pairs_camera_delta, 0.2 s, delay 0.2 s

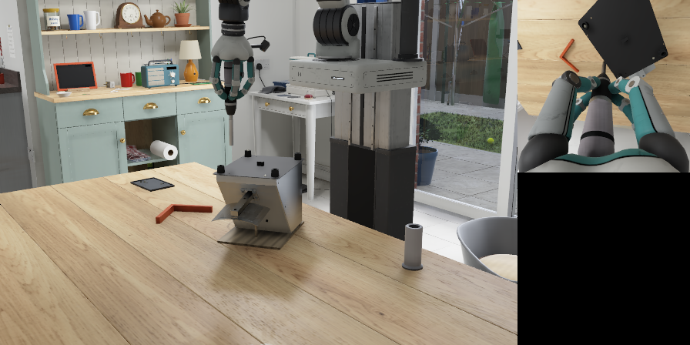R -71 -203 1584, -5 94 35, -35 31 -89, 24, tips 0 -23 146, 18 1 144, 8 16 145, -12 16 146, -23 -6 146. Base. Camera 571, -2 -97 -24

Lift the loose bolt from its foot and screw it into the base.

position x=+21 y=-11 z=+42 rotation rx=+3.9 ry=+29.0 rz=+14.2 grip=-15 thumb thumb_x=-2 thumb_y=+21 thumb_z=-12 index index_x=-17 index_y=-14 index_z=-6 middle middle_x=-16 middle_y=-6 middle_z=-8 ring ring_x=+16 ring_y=-23 ring_z=-19 little little_x=+36 little_y=+8 little_z=-26 | base forward=+0 left=+0 turn_left=+0.0
